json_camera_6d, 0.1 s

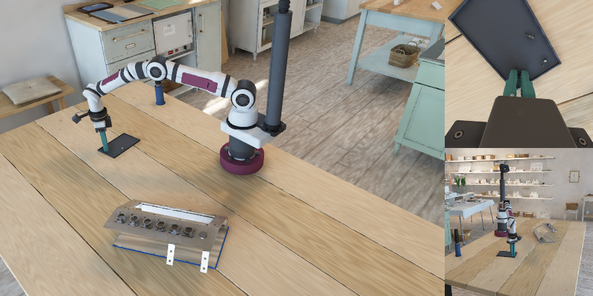R -471 -3 1423, 0 81 58, 28 56 -78, 6. Camera 850, 0 -81 -59
{"arm": {"position": [-0.471, -0.003, 1.423], "rotation": [0.960, -0.162, 0.228, 0.280, 0.560, -0.780], "gripper": 0.006}}

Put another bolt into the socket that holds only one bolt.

{"arm": {"position": [-0.471, -0.006, 1.421], "rotation": [0.960, -0.162, 0.229, 0.280, 0.560, -0.780], "gripper": 0.005}}
